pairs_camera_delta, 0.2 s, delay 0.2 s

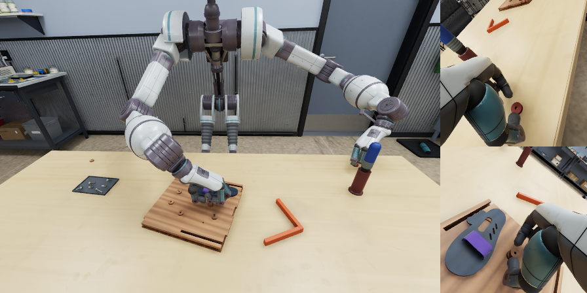R -33 196 673, 3 85 52, 100 2 -8, 14, tips 24 34 133, 26 82 135, 9 54 93. L 610 71 870, 3 85 53, 76 -36 54, 19, tips 24 -31 133, 26 -86 135, 9 -54 93. Base. Camera 550, -3 -85 -52

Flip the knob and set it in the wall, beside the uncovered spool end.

R: thumb thumb_x=+0 thumb_y=+0 thumb_z=+0 index index_x=+0 index_y=+0 index_z=+0 middle middle_x=+0 middle_y=+0 middle_z=+0 | L: position x=-1 y=+5 z=+5 grip=-6 thumb thumb_x=+0 thumb_y=-4 thumb_z=-1 index index_x=+0 index_y=+4 index_z=-1 middle middle_x=+0 middle_y=+1 middle_z=-4 | base forward=+0 left=+0 turn_left=+0.0
